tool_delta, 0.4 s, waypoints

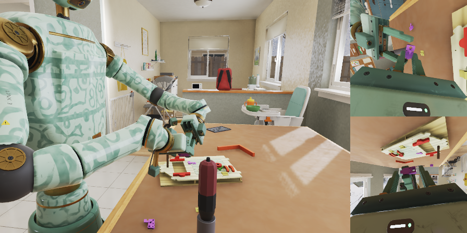R 24 265 705, 44 53 73, -90 20 40, 53. L 40 265 719, -26 52 -81, 37 83 42, 19. Base. Camera 410, 0 20 98, 100 0 0

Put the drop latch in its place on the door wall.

R499499496500501500496 L500499501500500500490 B500499500
